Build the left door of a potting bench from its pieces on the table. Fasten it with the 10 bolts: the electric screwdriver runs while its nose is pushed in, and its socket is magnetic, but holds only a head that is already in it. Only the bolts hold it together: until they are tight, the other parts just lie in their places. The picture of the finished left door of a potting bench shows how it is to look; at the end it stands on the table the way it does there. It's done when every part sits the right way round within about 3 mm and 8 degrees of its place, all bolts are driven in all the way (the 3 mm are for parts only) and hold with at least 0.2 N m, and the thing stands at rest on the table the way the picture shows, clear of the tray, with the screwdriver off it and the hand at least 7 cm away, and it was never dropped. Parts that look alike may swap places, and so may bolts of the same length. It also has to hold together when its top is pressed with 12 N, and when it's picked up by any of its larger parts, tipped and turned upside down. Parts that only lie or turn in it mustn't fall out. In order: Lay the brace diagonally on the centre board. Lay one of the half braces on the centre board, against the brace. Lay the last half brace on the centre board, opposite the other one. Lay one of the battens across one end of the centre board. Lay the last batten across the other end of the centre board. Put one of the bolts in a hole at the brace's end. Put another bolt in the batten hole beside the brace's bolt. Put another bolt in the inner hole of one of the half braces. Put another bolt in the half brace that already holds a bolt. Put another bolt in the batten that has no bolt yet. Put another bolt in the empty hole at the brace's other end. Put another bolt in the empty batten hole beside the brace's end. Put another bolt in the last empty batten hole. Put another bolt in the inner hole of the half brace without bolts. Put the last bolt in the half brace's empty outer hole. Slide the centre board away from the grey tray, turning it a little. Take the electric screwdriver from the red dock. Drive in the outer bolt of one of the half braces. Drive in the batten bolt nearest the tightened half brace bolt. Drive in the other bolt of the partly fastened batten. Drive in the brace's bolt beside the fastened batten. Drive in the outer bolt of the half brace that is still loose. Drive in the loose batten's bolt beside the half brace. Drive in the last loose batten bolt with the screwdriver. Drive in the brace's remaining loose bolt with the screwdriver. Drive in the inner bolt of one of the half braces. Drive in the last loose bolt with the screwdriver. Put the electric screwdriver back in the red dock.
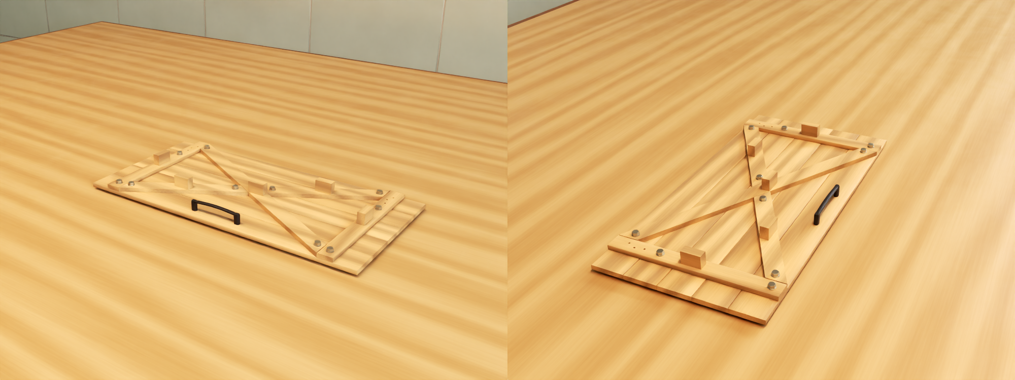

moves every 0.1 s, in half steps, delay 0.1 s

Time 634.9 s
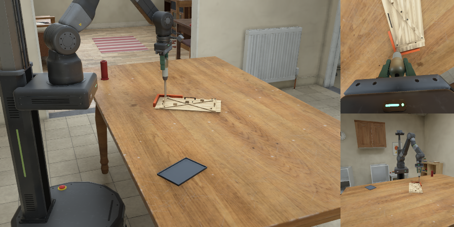C523 R492627683501600500468501405034e441493664

R497506497
hold
R497508497
hold
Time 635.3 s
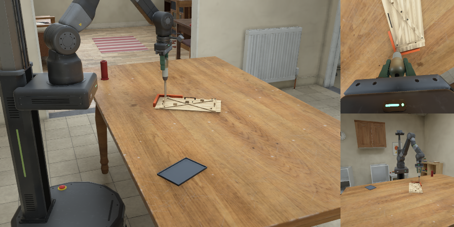C523 R492627683501600501468501405034e442493664

hold
hold
hold
R499506496
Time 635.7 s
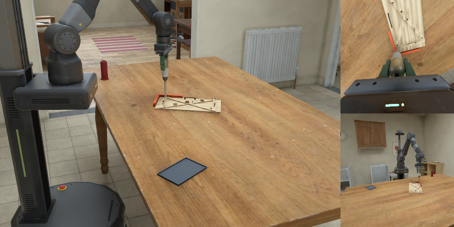C523 R492628683501600501468501405034e442493664

R499508496
R497506499
R497506499
hold
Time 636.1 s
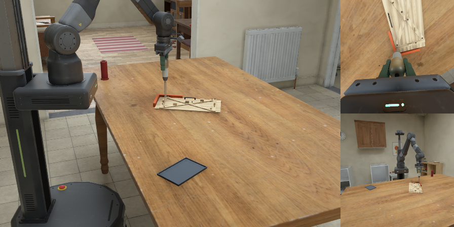C523 R492628683501600501468501405034e442493664

hold
hold
hold
hold
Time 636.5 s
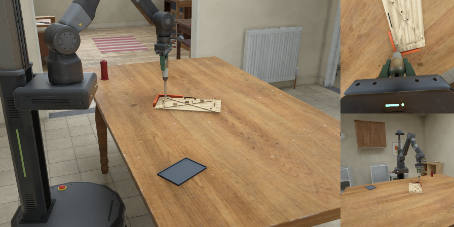C523 R492628683501600501468501405034e442493664

hold
hold
hold
hold
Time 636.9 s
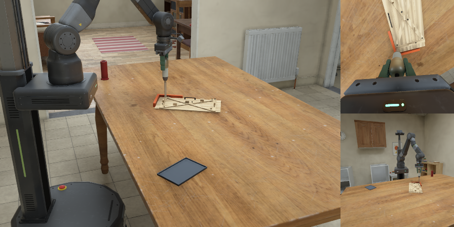C523 R492628683501600501468501405034e442493664

R497504497
R499502498
R502502495501500504500
R509502489505500509500
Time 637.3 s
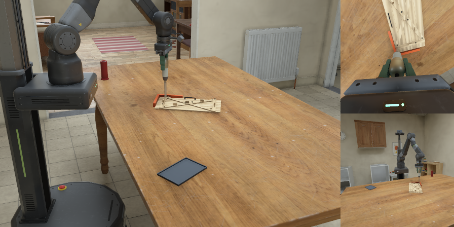C523 R492627683501600501468501405034e442493664

R515502482511500513500
R525504479515502518500
R528506476515502520500
R530508475515500520500
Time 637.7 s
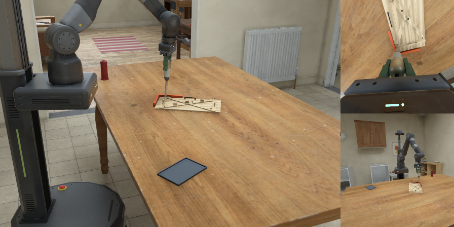C523 R496627680490599508467505406034e448495660

R526510476515500518500
R525510479511500515500
R520508485508500512500
R517506488507500508500
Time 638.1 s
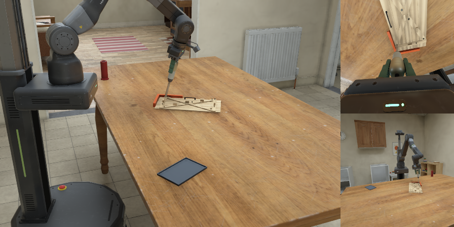C523 R502628676474594520466510406034e458501654

R508502491504500505500
R501498496
R499492498
R499488496
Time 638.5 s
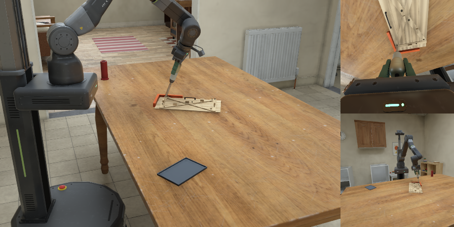C523 R504629674468592524465512407034e462504652

R497482499497500497500
R494476502496500495500
R489474510492500488500
R484478514488500483500
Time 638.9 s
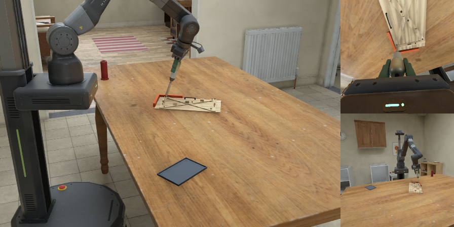C523 R504626674471593521466511407034e459501652

R481482519484500478500
R481484519483500476500
R481486517483500476500
R480490515483500476500
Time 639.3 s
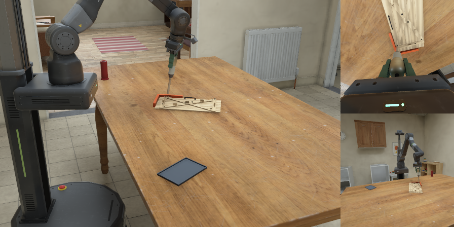C523 R500622678486598511467506406034e449495656

R482496510487500481500
R488500508491500486500
R494502502
R497502499
